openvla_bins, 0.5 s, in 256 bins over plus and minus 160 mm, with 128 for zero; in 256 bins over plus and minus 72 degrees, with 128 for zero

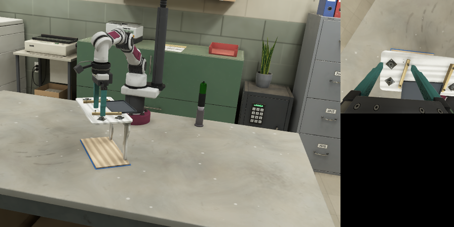R -260 -17 1369, -9 94 32, -43 -33 84, 80. Camera 669, 9 -94 -32

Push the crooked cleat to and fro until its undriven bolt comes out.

127 140 132 128 128 128 255
